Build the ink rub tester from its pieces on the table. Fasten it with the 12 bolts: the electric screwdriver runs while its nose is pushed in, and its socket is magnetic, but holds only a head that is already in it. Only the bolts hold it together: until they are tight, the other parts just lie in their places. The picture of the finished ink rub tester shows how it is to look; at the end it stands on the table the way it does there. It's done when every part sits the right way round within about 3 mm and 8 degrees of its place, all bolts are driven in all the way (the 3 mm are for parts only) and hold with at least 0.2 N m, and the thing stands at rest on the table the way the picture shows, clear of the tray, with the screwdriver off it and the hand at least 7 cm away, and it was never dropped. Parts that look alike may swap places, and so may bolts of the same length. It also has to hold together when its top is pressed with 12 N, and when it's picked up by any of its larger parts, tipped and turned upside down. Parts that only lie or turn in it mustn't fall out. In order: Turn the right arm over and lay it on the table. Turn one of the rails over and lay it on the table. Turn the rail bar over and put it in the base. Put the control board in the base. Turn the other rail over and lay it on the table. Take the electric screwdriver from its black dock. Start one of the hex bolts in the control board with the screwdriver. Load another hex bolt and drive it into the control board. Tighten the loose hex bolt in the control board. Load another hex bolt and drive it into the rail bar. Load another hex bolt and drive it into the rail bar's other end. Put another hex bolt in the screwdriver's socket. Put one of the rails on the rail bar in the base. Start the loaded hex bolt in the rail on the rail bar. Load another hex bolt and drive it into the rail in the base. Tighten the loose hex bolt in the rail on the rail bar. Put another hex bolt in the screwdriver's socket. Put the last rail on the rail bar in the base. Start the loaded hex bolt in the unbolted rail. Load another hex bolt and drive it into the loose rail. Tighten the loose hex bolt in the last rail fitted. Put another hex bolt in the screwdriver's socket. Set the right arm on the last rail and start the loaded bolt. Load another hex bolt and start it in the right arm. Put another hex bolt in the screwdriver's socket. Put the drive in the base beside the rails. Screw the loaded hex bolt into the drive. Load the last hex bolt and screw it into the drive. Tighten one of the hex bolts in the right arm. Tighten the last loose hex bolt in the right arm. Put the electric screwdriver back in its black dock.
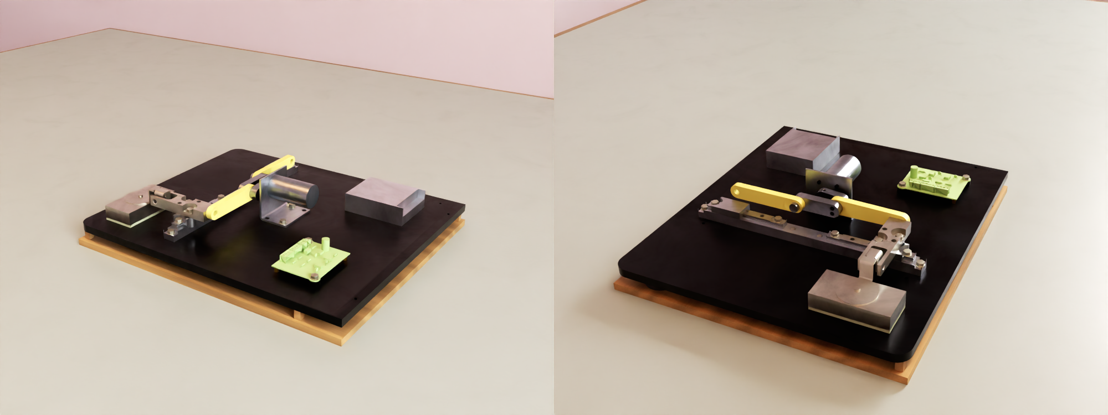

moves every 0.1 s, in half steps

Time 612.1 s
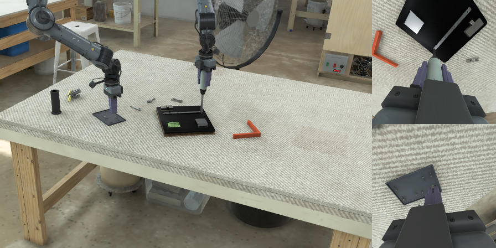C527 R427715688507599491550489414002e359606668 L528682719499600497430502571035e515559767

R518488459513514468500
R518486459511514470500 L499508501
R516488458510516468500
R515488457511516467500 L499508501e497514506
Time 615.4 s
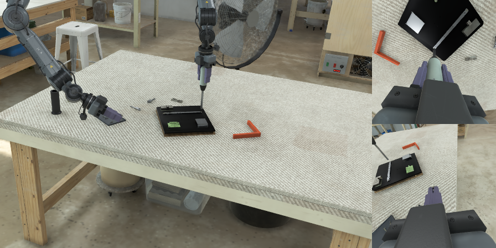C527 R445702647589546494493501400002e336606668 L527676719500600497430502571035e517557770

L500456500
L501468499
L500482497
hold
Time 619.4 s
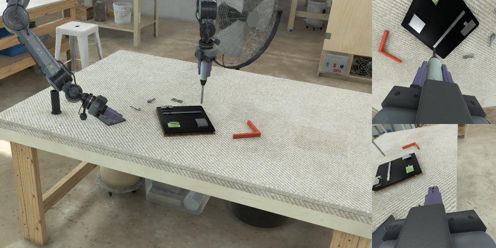C527 R445702648589546494493501400002e337606668 L527670719500600497430502571035e518552773

R523502529e512506505 L500468500
R534502546 L497452497
R544500564 L487450491e506468503
R551500578e524518530 L468458479
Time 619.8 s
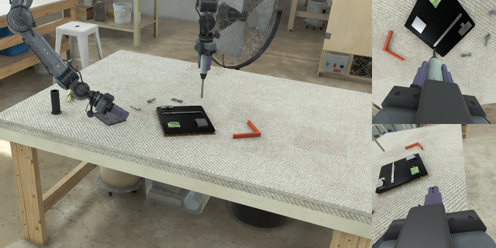C527 R452702658589546495493502400002e340608672 L526661718500600497430502571035e520547775

R548500575 L447472466
R542498567 L431482454
R532498551 L422484446e486496453
R526500531 L421484450
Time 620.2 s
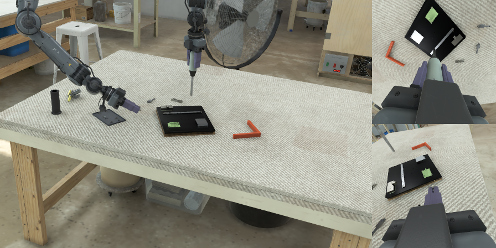C527 R462702672589546494493501400002e345612678 L512656709500600497430502571035e518545768

R514500515 L420484452
R506500505 L418486450
L418484448e474500445
L418482448
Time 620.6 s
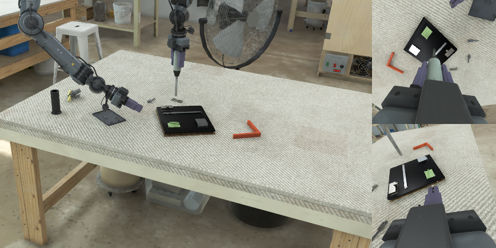C527 R463702675589546494493501400002e347612679 L494653698500600497430502571035e513546757

L421480447
L424482450
L424484453e462500444
L424482453
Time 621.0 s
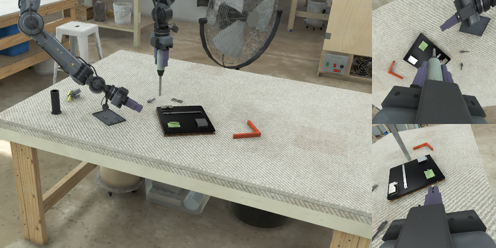C527 R463702675589546494493501400002e347612679 L476650687500600497430502571035e505547744

L430482455
L437486459
L452490470
L469494480
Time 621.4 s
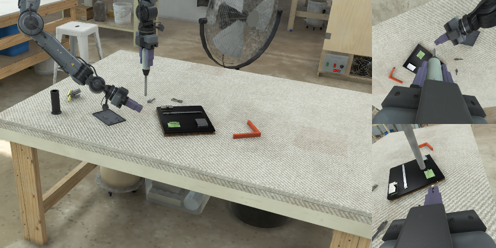C527 R463702674589546494493501400002e346612679 L462647678500600497430502571035e497547735

L484498488499500501500
L494498495
hold
hold
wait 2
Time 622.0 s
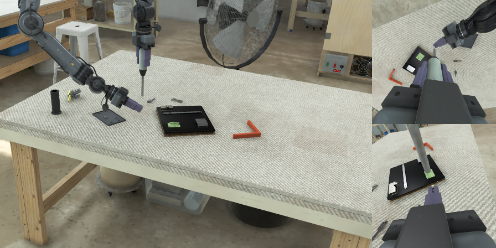C527 R463702674589546495493501400002e346612679 L460647677499600497430502571035e496548733

hold
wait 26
R500496500500496500500
R500488500500488500500
R501476499500474500500
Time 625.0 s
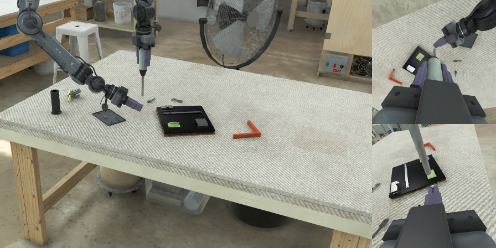C527 R463700675589546500500501400002e346611677 L460647677499600497430502571035e496548733

R501460499500458500500
R500456494500452500500
R498464493500460500500
R500476497501474501500
